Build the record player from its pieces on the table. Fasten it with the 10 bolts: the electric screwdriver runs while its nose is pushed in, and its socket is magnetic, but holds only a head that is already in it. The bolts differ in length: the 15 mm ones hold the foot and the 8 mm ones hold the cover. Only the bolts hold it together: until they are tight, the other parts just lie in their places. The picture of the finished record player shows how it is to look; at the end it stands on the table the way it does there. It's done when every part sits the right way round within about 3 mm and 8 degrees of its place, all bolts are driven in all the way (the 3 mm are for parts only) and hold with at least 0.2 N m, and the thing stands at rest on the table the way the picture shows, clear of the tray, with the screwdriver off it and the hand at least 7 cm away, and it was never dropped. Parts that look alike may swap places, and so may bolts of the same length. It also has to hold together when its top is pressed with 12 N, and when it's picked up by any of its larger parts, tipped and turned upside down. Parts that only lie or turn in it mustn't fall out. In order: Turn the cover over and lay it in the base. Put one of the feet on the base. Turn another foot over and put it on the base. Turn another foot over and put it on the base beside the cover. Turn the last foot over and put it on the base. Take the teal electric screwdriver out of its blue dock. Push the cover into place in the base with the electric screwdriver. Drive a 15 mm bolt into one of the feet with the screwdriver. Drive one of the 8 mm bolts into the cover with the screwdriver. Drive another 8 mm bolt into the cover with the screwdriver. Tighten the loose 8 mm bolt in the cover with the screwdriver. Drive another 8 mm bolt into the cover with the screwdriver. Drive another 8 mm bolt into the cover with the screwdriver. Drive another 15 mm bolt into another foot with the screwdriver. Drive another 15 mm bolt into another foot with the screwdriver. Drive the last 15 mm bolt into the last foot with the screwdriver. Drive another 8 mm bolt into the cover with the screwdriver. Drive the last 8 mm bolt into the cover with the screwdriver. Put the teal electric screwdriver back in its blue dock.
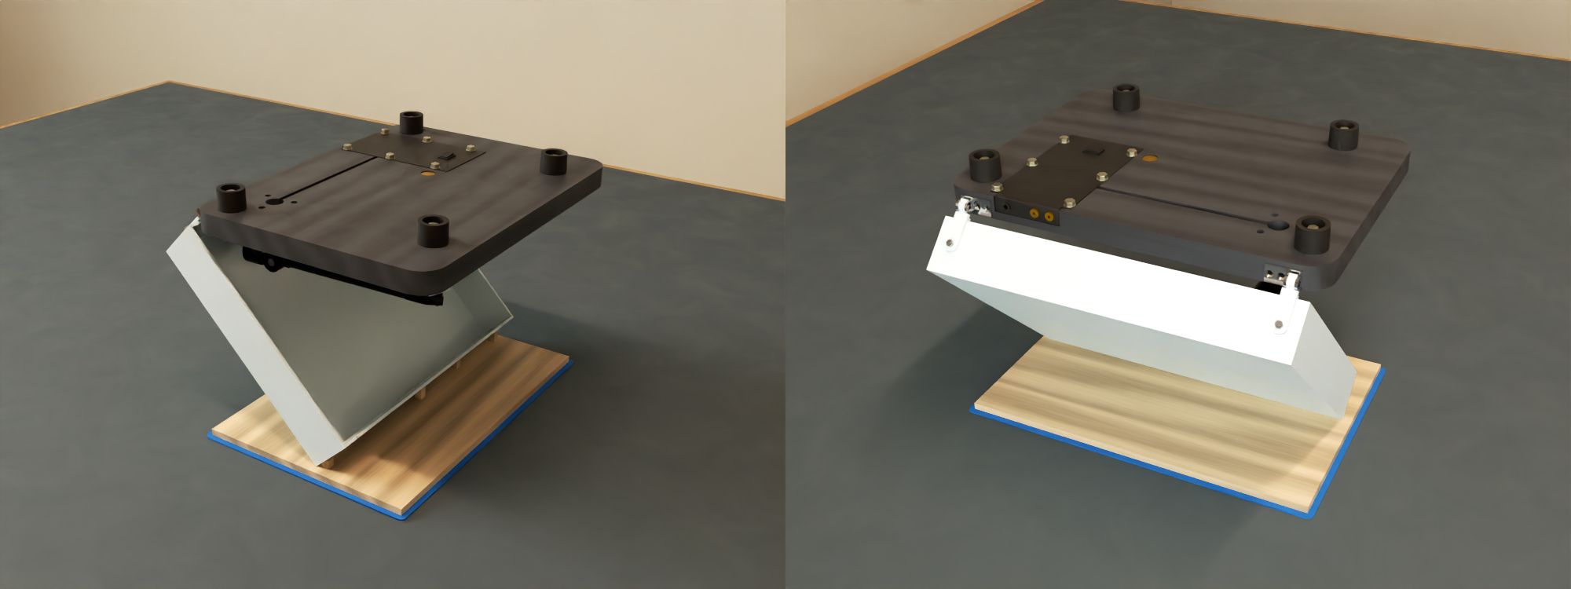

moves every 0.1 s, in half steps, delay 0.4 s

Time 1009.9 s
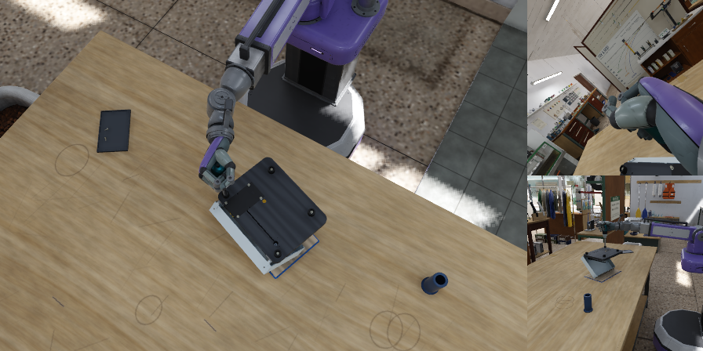C567 R477740344562505421422492438000t536565602i518532574m506529574r492526569l482528569e478745423

hold
hold
hold
Rr499500496
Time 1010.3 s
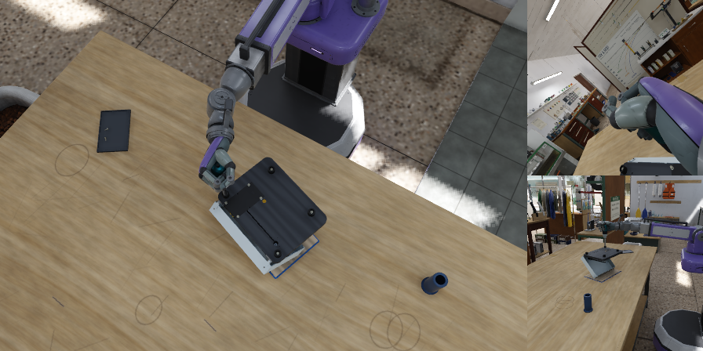C567 R477740344562505421422492438000t536565602i518532574m506529574r492526569l482528569e478745423

hold
hold
hold
Rr500500497
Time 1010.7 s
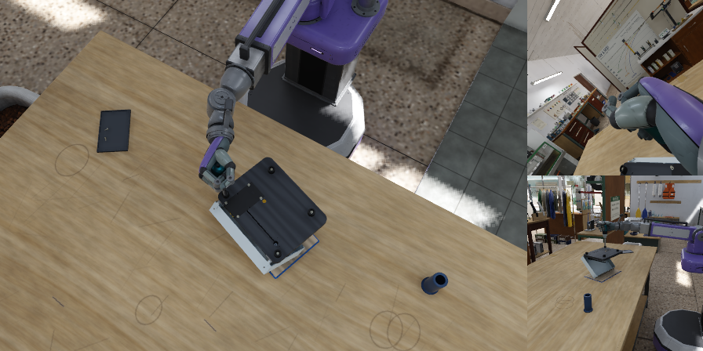C567 R477740344562505421422492438000t536565602i518532574m506529574r491526568l481528569e478745423

hold
hold
hold
Rt498503499
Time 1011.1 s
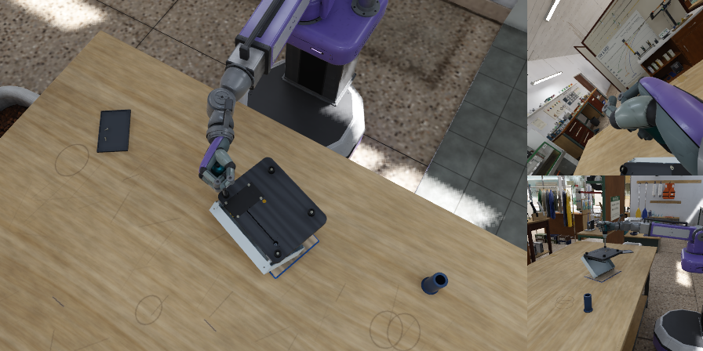C567 R477740344562505421422492438000t536565602i518532574m506529574r491526568l481528569e478745423

hold
hold
hold
hold
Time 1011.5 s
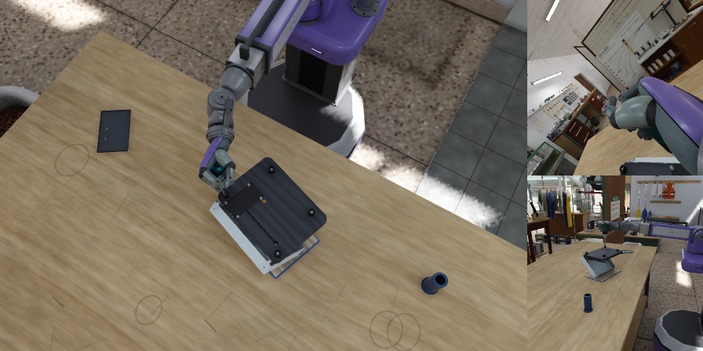C567 R477740344562505421422492438000t536565602i518532574m506529574r492526568l482528569e478745423

hold
Rr499500496
Rt499502499
hold
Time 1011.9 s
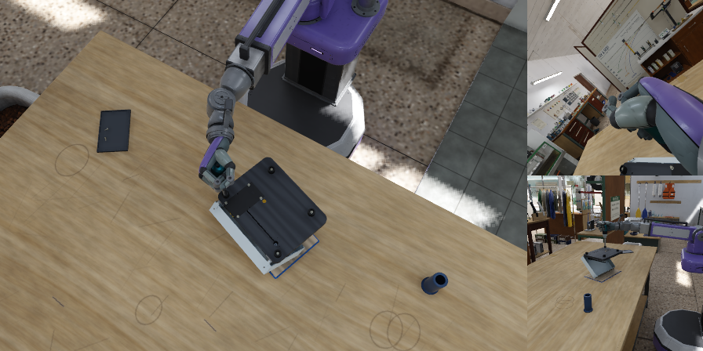C567 R477740344562505421422492438000t535565602i518532574m506529574r492526568l482528569e478745423

hold
hold
hold
hold
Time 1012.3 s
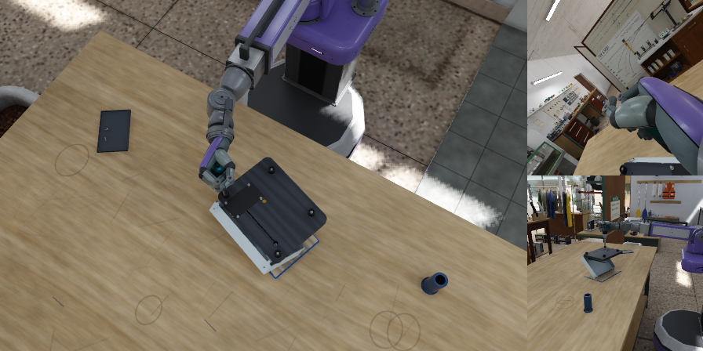C567 R477740344562505421422492438000t535565602i518532574m506529574r492526568l482528569e478745423

hold
Rt498502498
hold
hold
